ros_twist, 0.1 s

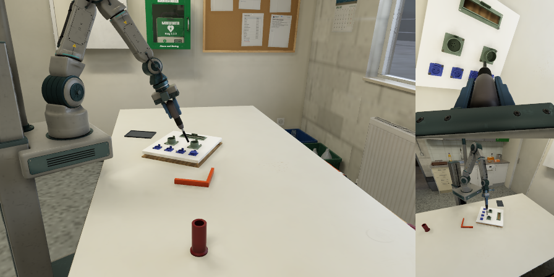R 490 -68 196, 33 -23 -91, 73 -55 41, 34. Base. Camera -253 -1186 569, 60 72 -34, 77 -64 2

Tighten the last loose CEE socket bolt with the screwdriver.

twist: {linear: {x: 0.079, y: -0.046, z: 0.098}, angular: {x: 0.26, y: 0.24, z: -0.97}}
gripper: {position: 0.024}
cmd_vel: {linear: {x: 0.000, y: 0.000}, angular: {z: 0.00}}
